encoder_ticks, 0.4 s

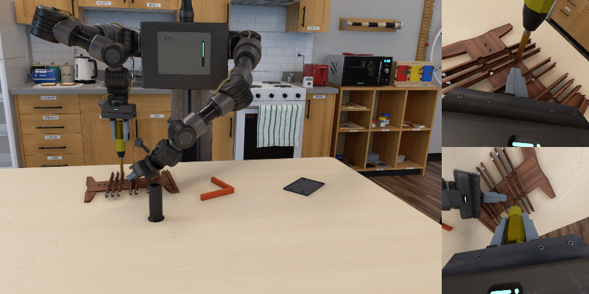R joints 101 27 -117 126 -67 -4 10, 412 -195 174, 0 0 -100, -8 -100 0, 29. L joints 68 -4 -116 58 -21 37 -134, 437 -156 36, -41 -71 -57, -87 50 0, 0. Torso joints 772. Base. Camera 1677 187 503, -96 -2 -27, -3 100 2
3202,2360,721,3483,1285,2004,2165,29,2821,2006,725,2711,1805,2471,520,0,772,0,0,2048

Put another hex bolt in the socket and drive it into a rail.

3203,2366,723,3484,1288,2007,2162,0,2820,2004,722,2706,1804,2470,520,0,771,0,0,2048
